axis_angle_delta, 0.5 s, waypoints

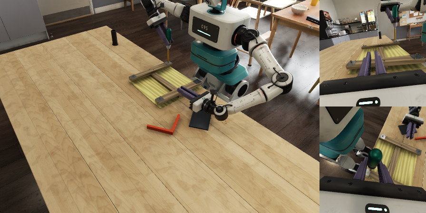R 284 -147 199, -17 60 -78, 96 28 0, 32. L 438 149 86, 7 -100 -3, -100 -7 -1, 13. Base. Camera 1138 889 839, -46 -61 -65, -80 60 -1

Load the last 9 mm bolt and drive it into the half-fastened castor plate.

right position: 0.0 0.0 0.1; rotation: -0.21 0.26 -0.94 0.2; gripper: 0.0
left position: 0.0 0.0 0.0; rotation: 0.88 0.24 -0.42 0.1
base: 0.0 0.0 0.0
